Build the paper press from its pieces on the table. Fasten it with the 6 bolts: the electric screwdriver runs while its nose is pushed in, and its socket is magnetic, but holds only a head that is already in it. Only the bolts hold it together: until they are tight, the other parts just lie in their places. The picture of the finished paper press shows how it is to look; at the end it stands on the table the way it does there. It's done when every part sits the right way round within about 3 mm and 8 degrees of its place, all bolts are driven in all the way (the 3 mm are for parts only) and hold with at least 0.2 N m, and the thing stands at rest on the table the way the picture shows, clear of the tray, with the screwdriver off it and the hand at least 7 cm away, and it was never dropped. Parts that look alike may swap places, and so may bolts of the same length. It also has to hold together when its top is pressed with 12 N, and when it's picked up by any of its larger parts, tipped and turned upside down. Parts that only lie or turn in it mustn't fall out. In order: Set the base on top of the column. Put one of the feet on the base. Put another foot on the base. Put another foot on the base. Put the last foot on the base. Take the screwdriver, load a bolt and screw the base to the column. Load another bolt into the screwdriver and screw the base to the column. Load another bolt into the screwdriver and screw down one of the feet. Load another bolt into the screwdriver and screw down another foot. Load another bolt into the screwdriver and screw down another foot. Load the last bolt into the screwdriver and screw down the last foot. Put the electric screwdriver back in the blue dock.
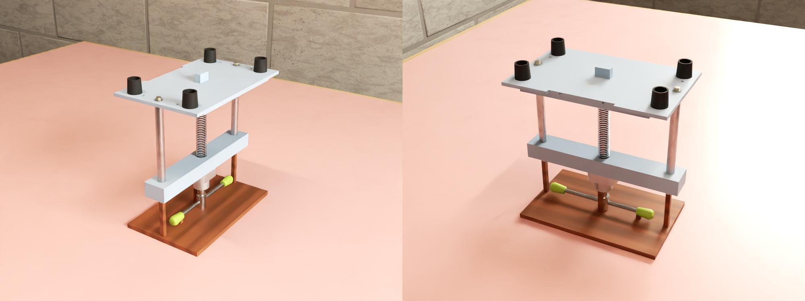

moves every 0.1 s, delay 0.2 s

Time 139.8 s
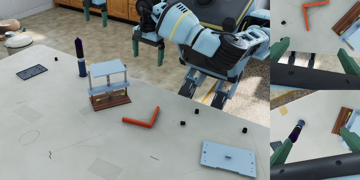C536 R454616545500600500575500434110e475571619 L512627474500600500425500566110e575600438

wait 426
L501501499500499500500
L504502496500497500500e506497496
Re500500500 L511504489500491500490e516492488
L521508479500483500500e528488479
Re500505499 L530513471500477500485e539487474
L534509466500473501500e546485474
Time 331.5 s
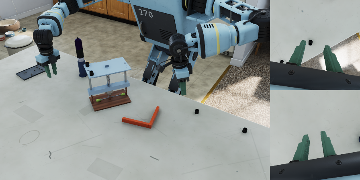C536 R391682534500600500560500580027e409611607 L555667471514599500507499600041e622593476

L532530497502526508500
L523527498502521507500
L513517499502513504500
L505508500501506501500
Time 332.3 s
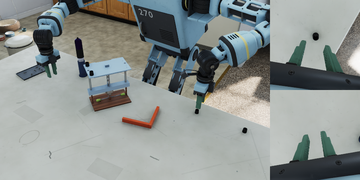C536 R391682534500600500560500580027e409611607 L571681470500600500550500587041e639595489

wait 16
L500502500
L499505500500500500493
L497511501
L495516502500500501493
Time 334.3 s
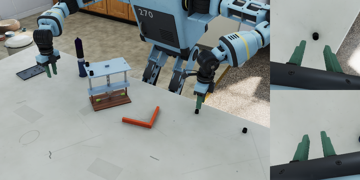C536 R391682534500600500560500580027e409611607 L571682470500600500550500587041e638595488

L495519503
L497519502
L498515501
L499510500
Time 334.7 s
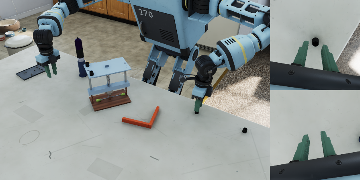C536 R391682534500600500560500580027e409611607 L569689470500600500550500587030e635597485

L500505500
hold
L500501500
hold
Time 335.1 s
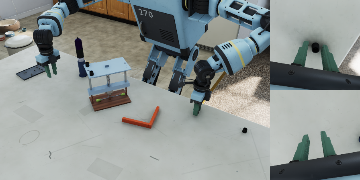C536 R391682534500600500560500580027e409611607 L569693471500600500550500587030e634598484

L500500500
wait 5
L500500500500500500470
hold
hold
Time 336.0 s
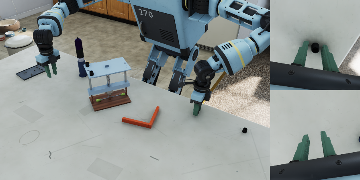C536 R391682534500600500560500580027e409611607 L569693471499600500550500587030e633598484

hold
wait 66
L500499500
L500498500
L499492501
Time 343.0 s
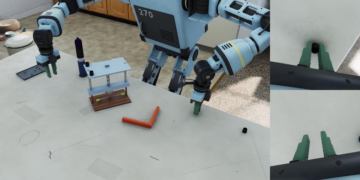C536 R391682534500600500560500580027e409611607 L569693471499600500550500587016e634598484

L498483501
L493474503
L486467508
L478464513
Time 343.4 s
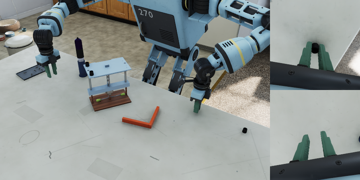C536 R391682534500600500560500580027e409611607 L568688471499600500550500587016e635596485

L471465515e485493488
L465467517
L461470518
L459473519e463493476
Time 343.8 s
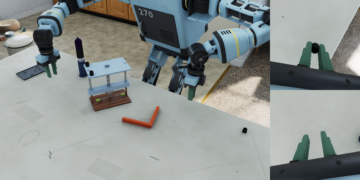C536 R391681534500600500560500580027e409609607 L558672477499600500550500587016e630594481

L458473517
L458474518
L458474520
L458475521e450485484
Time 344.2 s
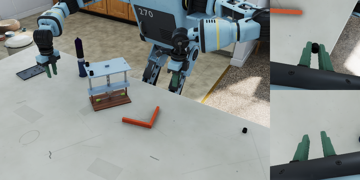C536 R391682534500600500560500580027e409610607 L540660485500600500550500587016e612590471

Re499498500 L458476520
L458477521
L457478522
L457483523
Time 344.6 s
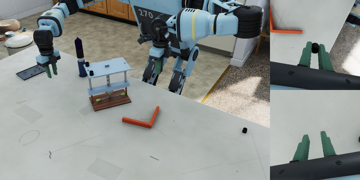C536 R391682534500600500560500580027e409609607 L521649494500600500550500587016e590583466

L455482522
L455485522
L455489522
L458494520
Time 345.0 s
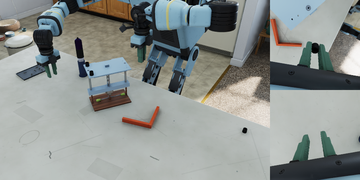C536 R391682534500600500560500580027e409610607 L502641503500600500550500587016e567579467

L465500517e462497512
L476503511
L489502505
L497501501
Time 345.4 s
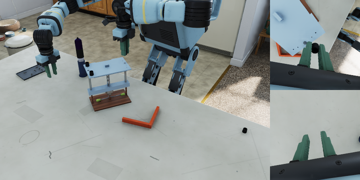C536 R391682534500600500560499580027e409610607 L486639512500600500550499587016e550578472

L499501500
L499502500
hold
hold
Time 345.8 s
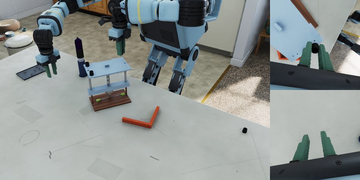C536 R391682534500600500560500580027e409610607 L484640512500600500550500587016e550579472

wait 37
L500501500
L500503499
L500507500
L499511500
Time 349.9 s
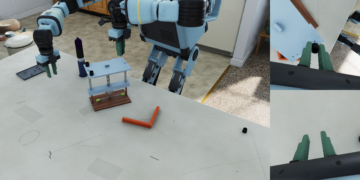C536 R391682534500600500560500580027e409610607 L484641512500600500550500587016e550579472

L500511500
L500508499
L500506500
L500505500
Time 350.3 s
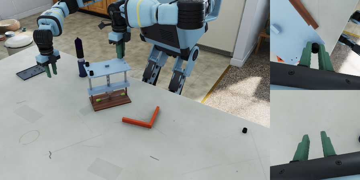C536 R391682534500600500560500580027e409610607 L484645512500600500550500587016e549581472

L500503500
hold
hold
hold
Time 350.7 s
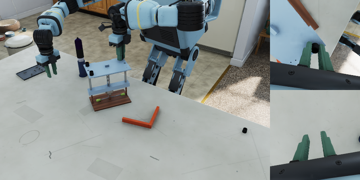C536 R391682534500600500560500580027e409610607 L484646512500600500550500587016e549582472

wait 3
L500501500500500500515
L500501500500500500512
L500500500
hold
hold
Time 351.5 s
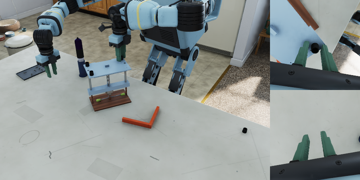C536 R391682534500600500560500580027e409610607 L484646512500600500550500587028e549582472

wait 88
L500499500
L500497500
L500491499
L501484498500500500504
L508478495
L517475491e519484496
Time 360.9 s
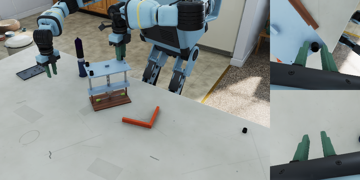C536 R391682534500600500560500580027e409610607 L484644512500600500550500587029e550580472

L529478485
L538485479
L544494475
L546499474500500499504e553502493
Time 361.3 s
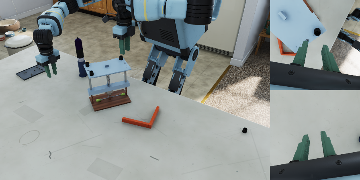C536 R391682534500600500560500580027e409610607 L493634507499600500550500587032e563576468

L546504474
L545507474
L546510475
L546509475
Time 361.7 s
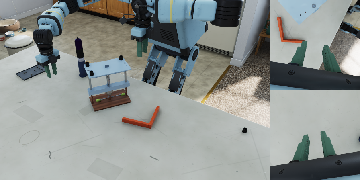C536 R391682534500600500560500580027e409610607 L513634495500600500550500587036e587579466

L544510476
L543511476500501500504
L544512476
L544513476
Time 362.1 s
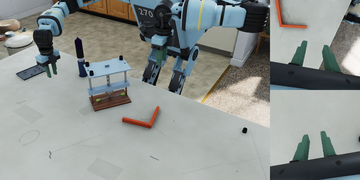C536 R391682534500600500560500580027e409610607 L532639485500600501550500587036e611585471

L543515477
L543515477
L544515477
L544515476499499499504
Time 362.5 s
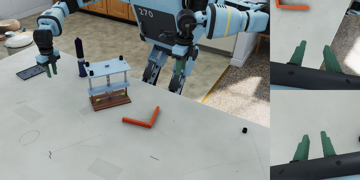C536 R391682534500600500560500580027e409610607 L551645474499600501551500586040e631590482

L544517476
L543517475500500500500e524508526
L543517476
L541517477
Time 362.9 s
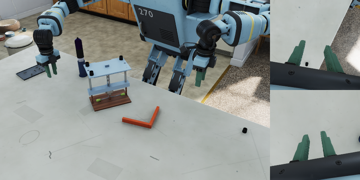C536 R391682534500600500560500580027e409610607 L571652464500600500550500587044e644593493

L540518477e513504517
Re502498499 L540522477500500499503
L540523476e507504510
Re502497499 L539524476499500500495
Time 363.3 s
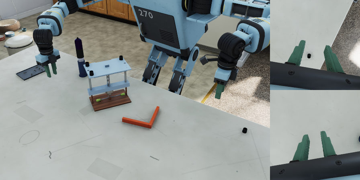C536 R391682534500600500560499580027e408611607 L589660454499600501550499586045e649594501

L539528479e503505505
Re501495499 L537525479
L531531485e498505497
Re502496499 L521525487
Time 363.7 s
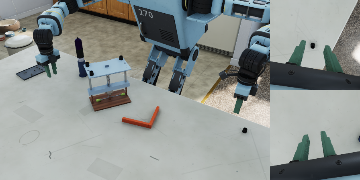C536 R391682534500600500560500580027e408611607 L606671443499600501550500586042e650595502

L513520494e497504495
Re501497500 L505507496
L501505500
L499500500
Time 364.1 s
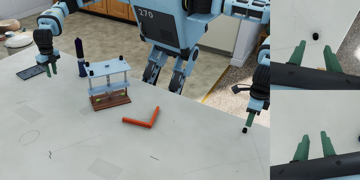C536 R391682534500600500560500580027e408611607 L614681439500600500550500586042e649595500

Le501504501
L500500500
hold
hold
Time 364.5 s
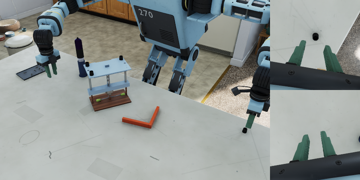C536 R391682534500600500560500580027e408611607 L614681439500600500550500586042e649595500

hold
L500501500
hold
hold
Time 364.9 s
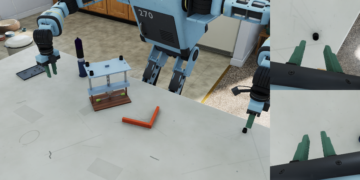C536 R391682534500600500560500580027e408610607 L614681439500600500550500586042e649595500

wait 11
L500500500500500500503
L500502500
L499506501500500500490
L497512502
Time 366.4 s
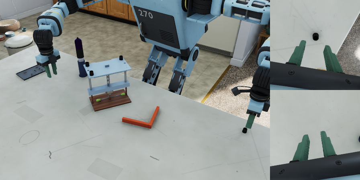C536 R391682534500600500560500580027e408610607 L614681439500600500550500586045e649595500

L497517502500500500491
L497520501
L498519500
L500515501
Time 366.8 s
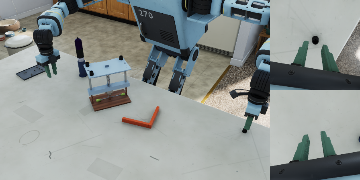C536 R391682534500600500560500580027e408610607 L613687439500600500550500587030e647595497

L500509501
L500505500
L500502500
hold
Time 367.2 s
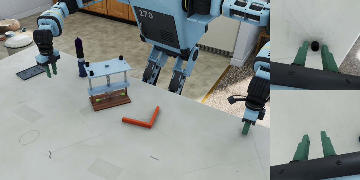C536 R391682534500600500560500580027e408610607 L613693440500600500550500587030e645596495

hold
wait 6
L500500500500500500470
hold
hold
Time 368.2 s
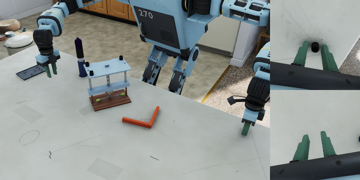C536 R391682534500600500560500580027e408610607 L613693440500600500550500587030e645596495

hold
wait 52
L500498500
L499493500
L498486500
